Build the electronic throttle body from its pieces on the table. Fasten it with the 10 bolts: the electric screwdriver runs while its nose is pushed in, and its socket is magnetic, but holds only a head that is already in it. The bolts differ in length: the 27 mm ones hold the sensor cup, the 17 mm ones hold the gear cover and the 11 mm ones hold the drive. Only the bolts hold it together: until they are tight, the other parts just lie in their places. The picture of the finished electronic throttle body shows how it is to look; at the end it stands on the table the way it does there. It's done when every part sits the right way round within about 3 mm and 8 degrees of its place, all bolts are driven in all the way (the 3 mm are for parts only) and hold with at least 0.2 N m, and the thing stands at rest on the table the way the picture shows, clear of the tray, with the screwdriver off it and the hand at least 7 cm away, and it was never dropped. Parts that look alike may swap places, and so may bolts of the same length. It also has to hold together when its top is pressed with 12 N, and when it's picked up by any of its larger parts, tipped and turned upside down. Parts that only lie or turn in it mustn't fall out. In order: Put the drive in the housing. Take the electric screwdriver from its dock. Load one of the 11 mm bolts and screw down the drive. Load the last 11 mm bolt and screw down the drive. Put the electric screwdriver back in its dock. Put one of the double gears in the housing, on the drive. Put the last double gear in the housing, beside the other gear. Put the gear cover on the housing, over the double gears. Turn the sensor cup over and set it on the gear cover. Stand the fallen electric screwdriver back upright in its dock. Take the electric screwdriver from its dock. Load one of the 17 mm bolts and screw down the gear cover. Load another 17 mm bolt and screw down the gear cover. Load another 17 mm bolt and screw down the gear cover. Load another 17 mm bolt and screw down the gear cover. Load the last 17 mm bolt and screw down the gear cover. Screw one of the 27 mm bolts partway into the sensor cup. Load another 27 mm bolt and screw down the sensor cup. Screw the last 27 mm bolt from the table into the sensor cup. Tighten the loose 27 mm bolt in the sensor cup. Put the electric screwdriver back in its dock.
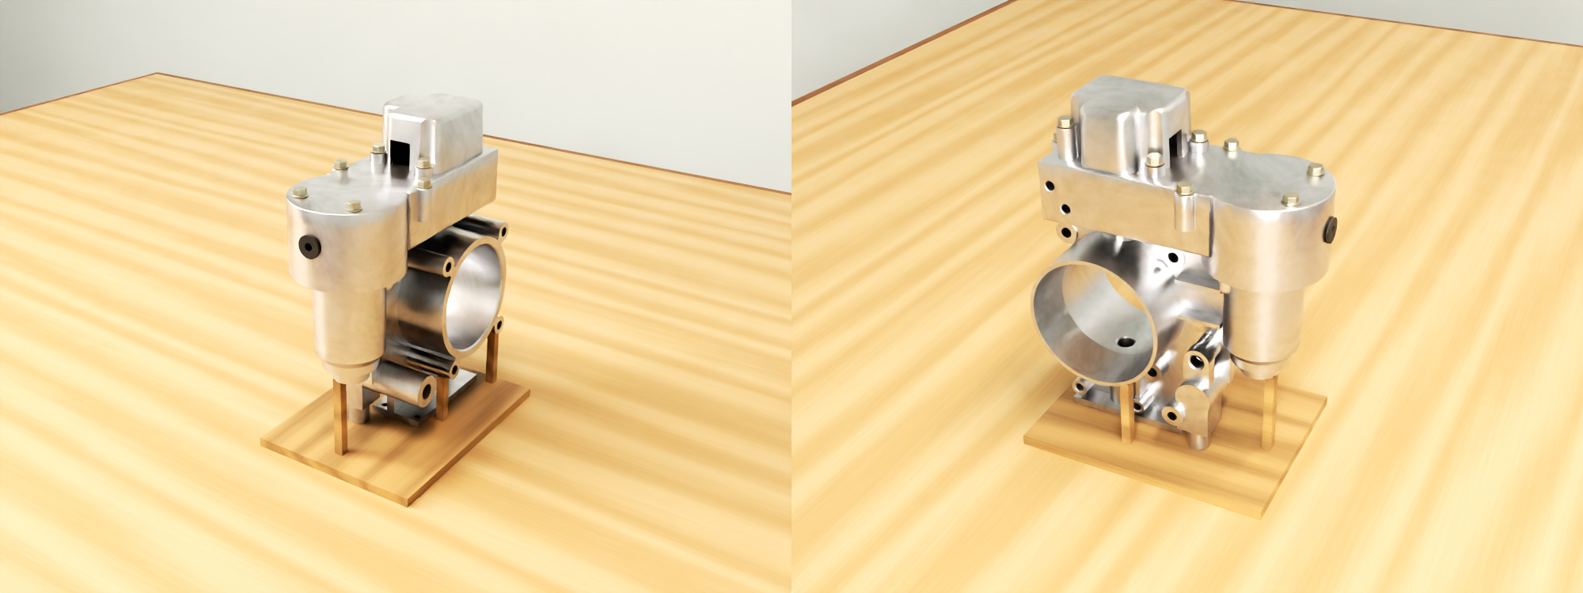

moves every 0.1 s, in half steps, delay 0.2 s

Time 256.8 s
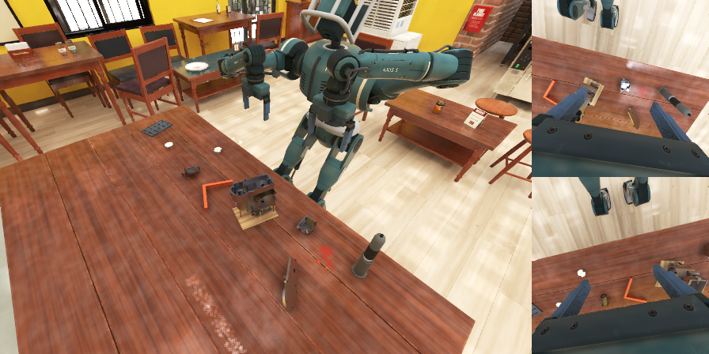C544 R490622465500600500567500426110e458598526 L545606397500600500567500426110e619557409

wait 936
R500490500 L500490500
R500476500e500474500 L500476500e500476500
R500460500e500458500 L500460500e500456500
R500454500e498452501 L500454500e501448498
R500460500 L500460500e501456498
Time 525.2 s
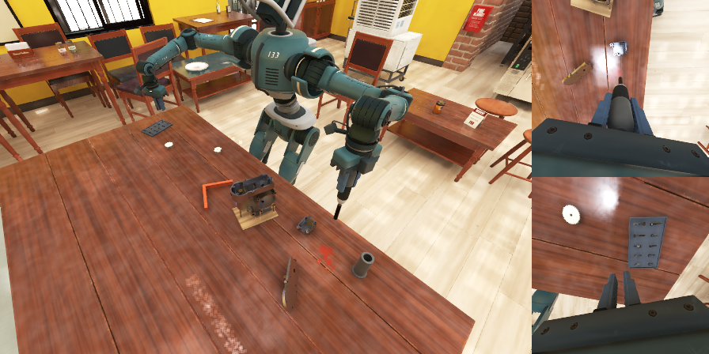C544 R360660540503600509403501526012e401588595 L552616361500600499588500547030e596586416

R480548539500420492500 L422478575
R480548537502422491500 L422478575
R479546535501424489500 L421478578e477474486
R481546533499430490500 L423480577502498499500
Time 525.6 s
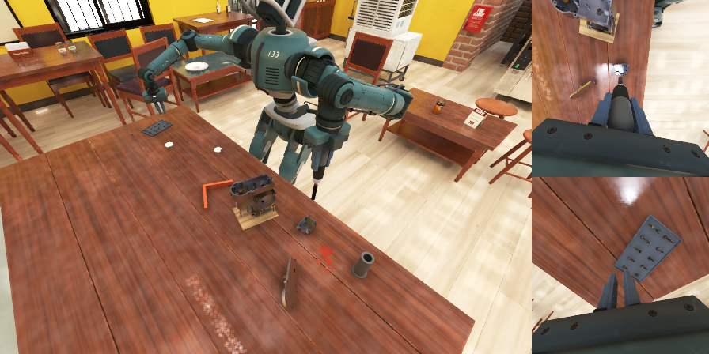C544 R356670549504599511406508468012e401590596 L536612377500600499587500548030e595584416

R484548530500440492500 L425478577e468462483
R488544522501454496500 L425480577
R492534515499468496500 L424478575
R496524507499482498500 L424480575502498501500e447452484
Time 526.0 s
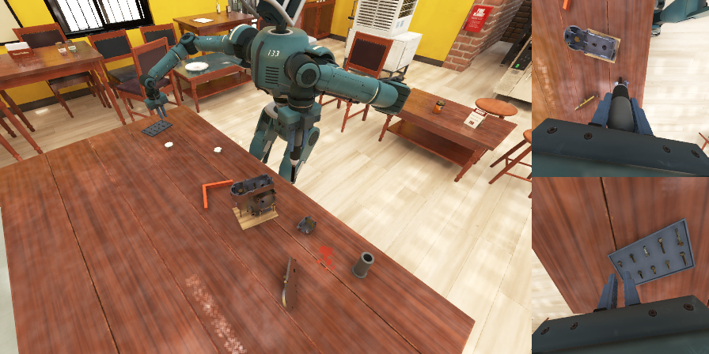C544 R352680556505599514432514428012e400593593 L521607393501600499587500549030e589578412

R497516503500492500500 L425478577
L425476577
L422478575
L422478575502498501500e424444496
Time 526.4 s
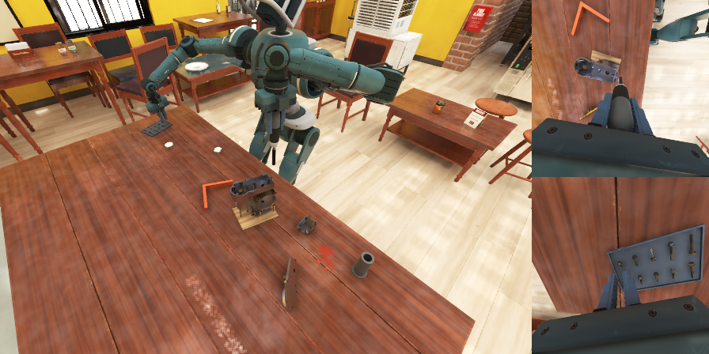C544 R351685557505599514441514420012e400596592 L505602409500600499587500550030e579569409

L422478575
L422476575500498500500
L424478575e414448513
L424478575
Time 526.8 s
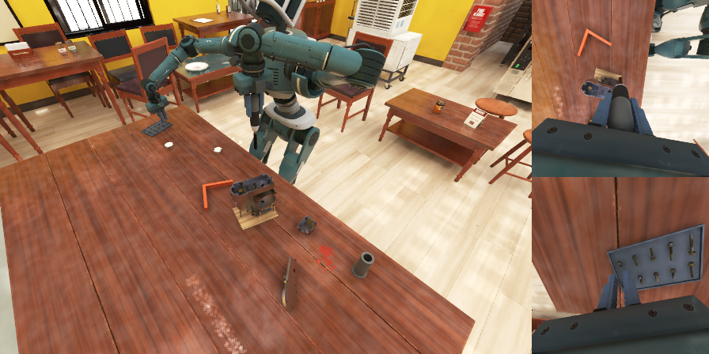C544 R351685557504599514441514420012e400596592 L489598424500600499586500551030e563557408

L426478574502498501500
L424480573
L423480571501498502500e413464538
L427480570
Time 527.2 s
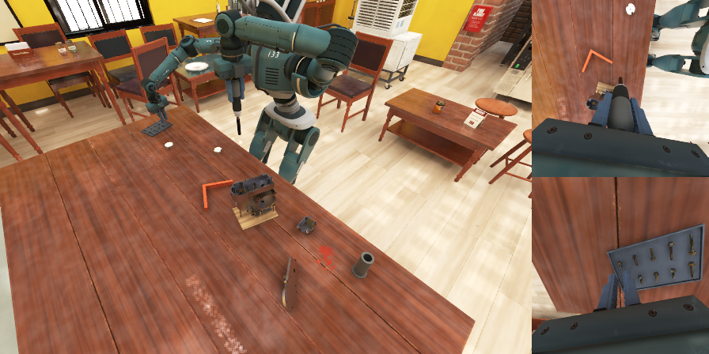C544 R351685557505599514441514420012e400596592 L473593440501600499585500552030e544547411

L435480568500498500500
L445482560
L456484549
L470488534e471486528
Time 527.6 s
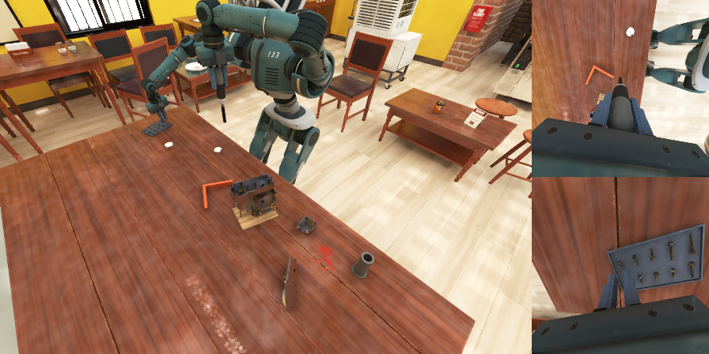C544 R351685557505599514441514420012e400596592 L458589455501600499585500553030e526541420

L483492520
L492496509
L497498503
hold
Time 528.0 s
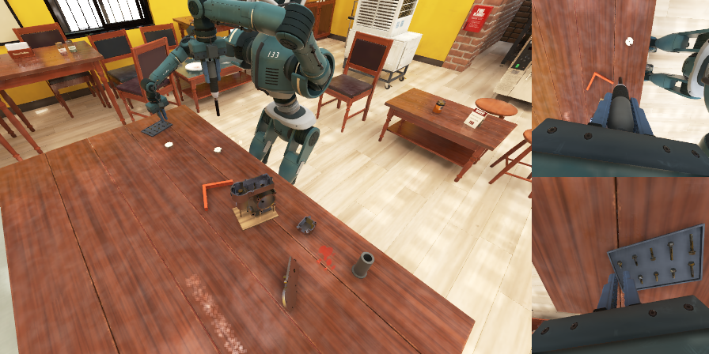C544 R351685557505599514441514420012e400596592 L452587462501600499585500553030e518538426

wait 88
R502502499
R502506499
R502508499
R502510499500498500500
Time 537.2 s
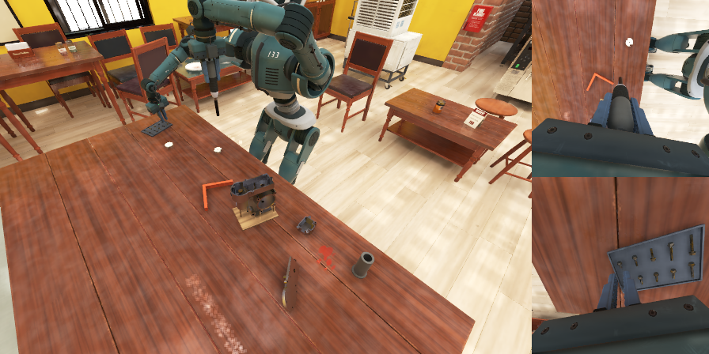C544 R351685557505599514441514420012e400596592 L452587462501600499585500553030e518538426

R503510497
R503510497
R502510499
R500510500501500498500
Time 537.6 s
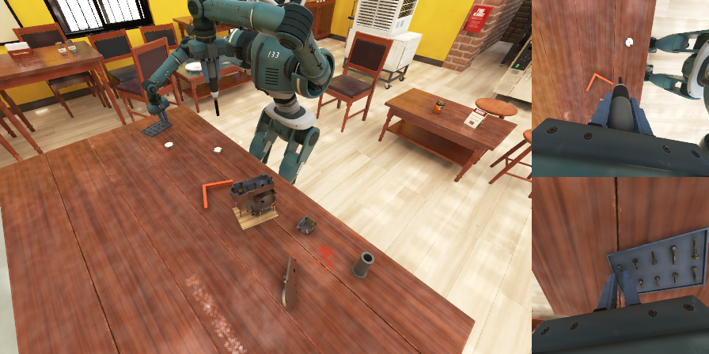C544 R352687556504599514442514420012e400597592 L452587462501600499585500553030e518538426

R499510498
R499510498
R500510500
R501510502
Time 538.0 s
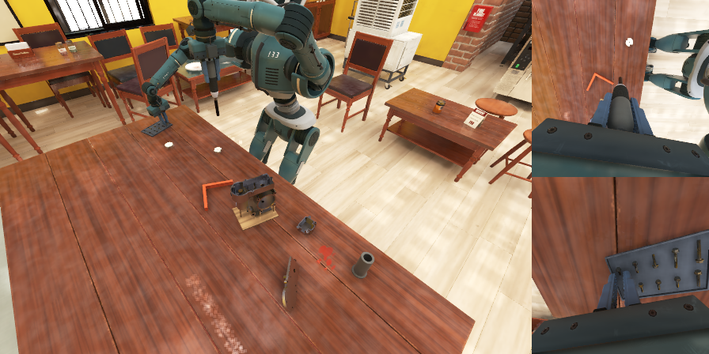C544 R352690556506599515442515420012e399598590 L452587462501600499585500553030e518538426

R500500500
hold
hold
hold
hold
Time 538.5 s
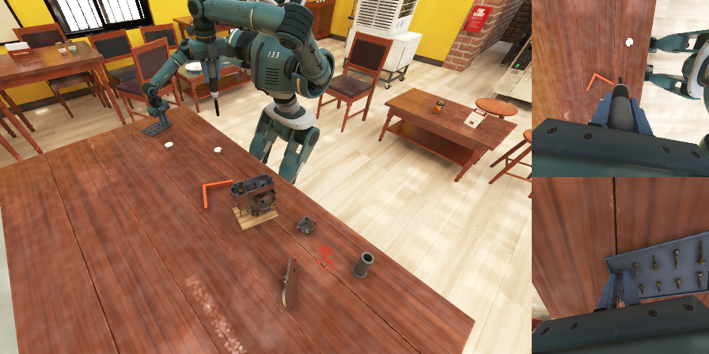C544 R352690556506599515442515420012e399598590 L452587462501600499585500553030e518538426

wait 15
R500500500500500500495
hold
hold
hold
hold
R499500498
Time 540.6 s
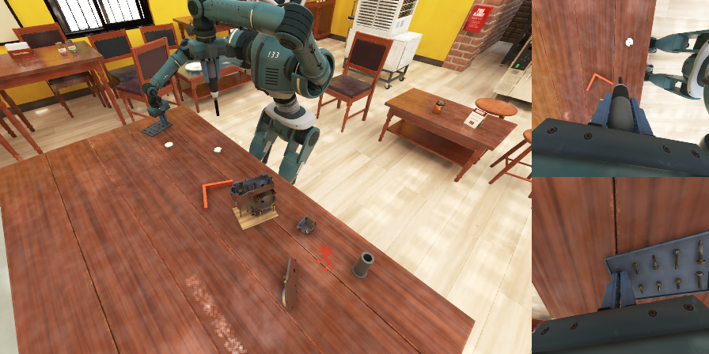C544 R352690556506599515442515420004e399598590 L452587462501600499585500553030e518538426

R498500494
R496500495496500501500
R498500499492500502500
R500502500489500503500
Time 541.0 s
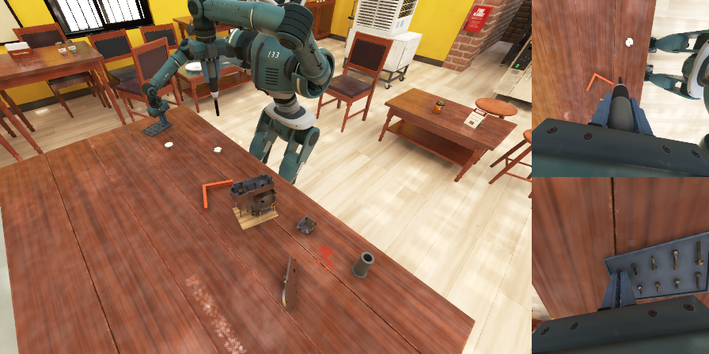C544 R352690555505599514442515420004e399598589 L452587462501600499585500553030e518538426

R502504499485500505500
R500504500485500505500
R501502502487500504500
hold
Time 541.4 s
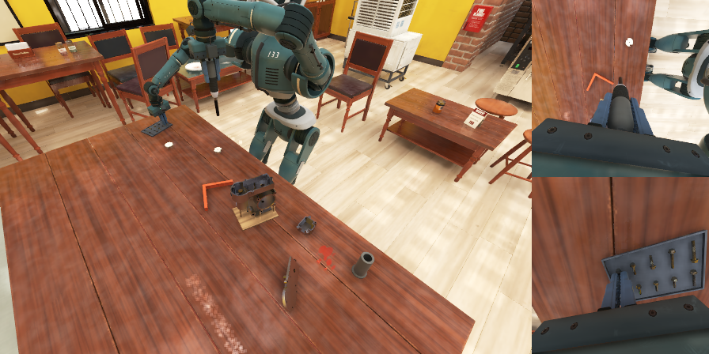C544 R351691555503600505442506419004e400598593 L452587462501600499585500553030e518538426

hold
R500502500498500501495
hold
R500500500500500500500
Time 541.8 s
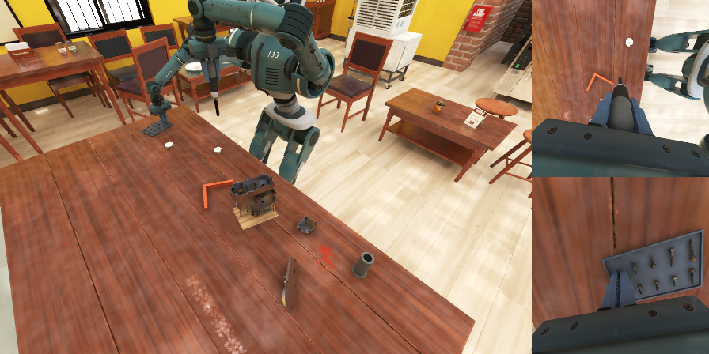C544 R351691556501600501442501419004e402598596 L452587462501600499585500553030e518538426

hold
hold
hold
hold
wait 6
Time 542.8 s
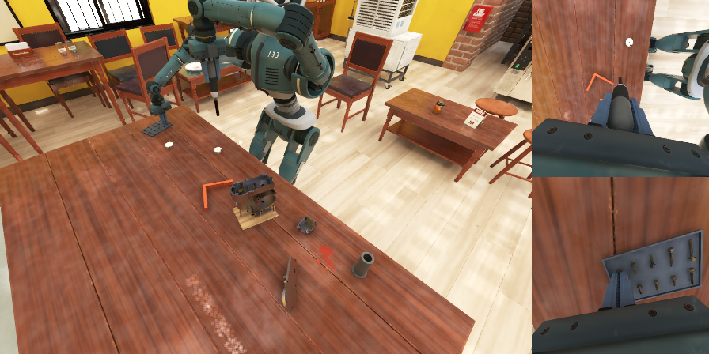C544 R351691556501600500442501419003e402598596 L452587462501600499585500553030e518538426

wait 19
R500498500
R500494500
R502484499
R504474499
R510464493497502497500
R521458481494502493500
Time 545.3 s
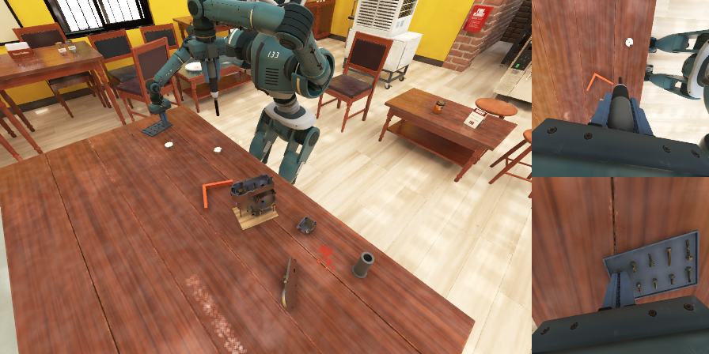C544 R352689555501600500442501419003e402597596 L452587462501600499585500553030e518538426

R538456466491502490500
R551454454486502488500
R564458441482504482500
R574460434479504479500
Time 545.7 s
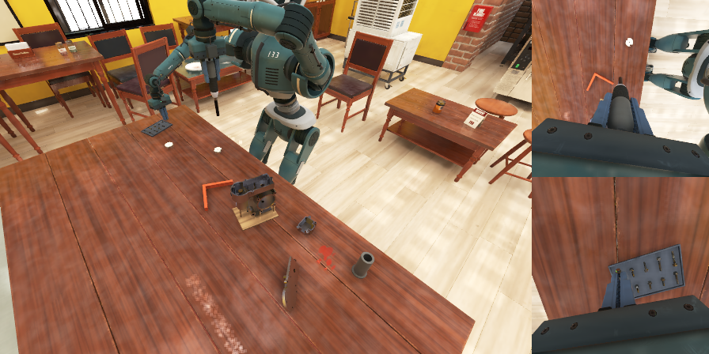C544 R357680550506600495441499420003e404594600 L452587462501600499585500553030e518538426

R579462428479504479500
R581462428479506479500
R580462426479506477500
R580464426476504476500
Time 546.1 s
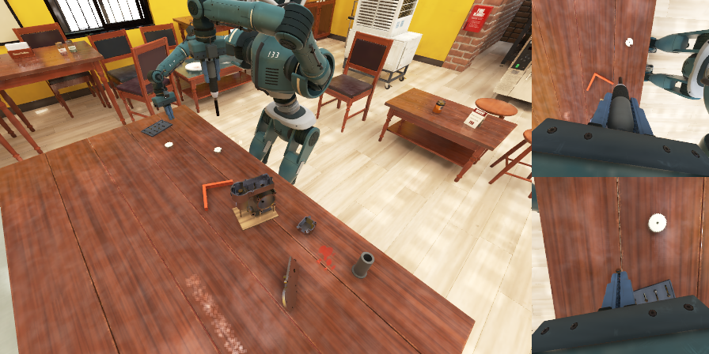C544 R373671536519596480438496422003e405593603 L452587462501600499585500553030e518538426

R579464422477504478500e496496493
R580460420479504477500
R581460422479504477500
R582462425479504477500
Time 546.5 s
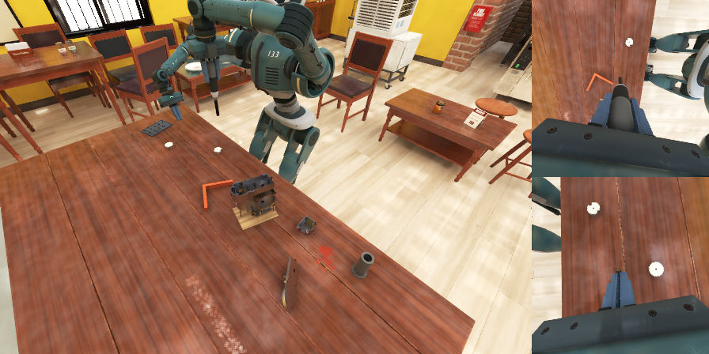C544 R390663519533587464434494425003e405593603 L452587462501600499585500553030e517538426

R581460428479504477500
R583460429479504477500
R581460430479504477500e487504479
R579460428478504475500
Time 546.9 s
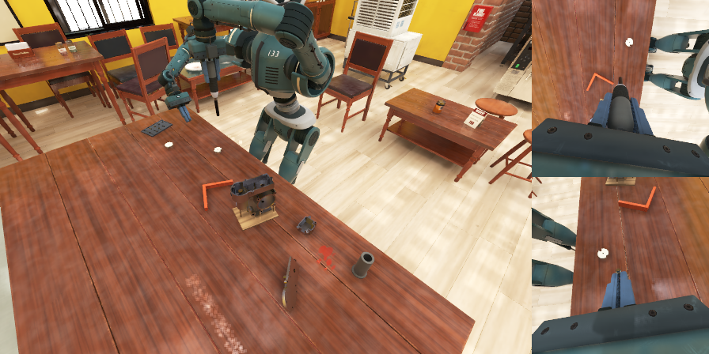C544 R408654503546574450431494428003e404594600 L452587462501600499585500553030e517538426

R576458427480502475500
R578458427480502477500
R578460427479504477500
R578458427479504477500
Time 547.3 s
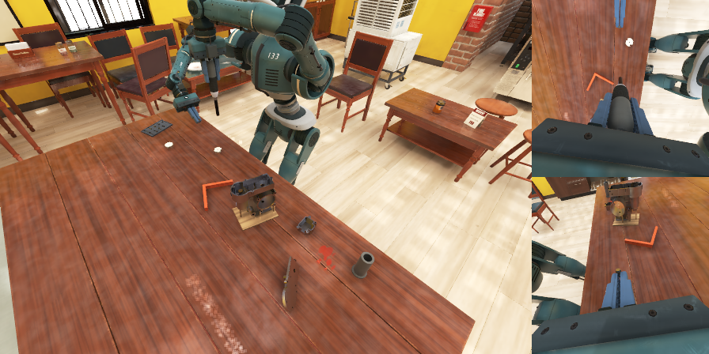C544 R425646487556556440429496430003e401595595 L452587462501600499585500553030e518539427

R575458430480502477500
R570458433481502479500
R561460444484502482500
R546464457487502485500
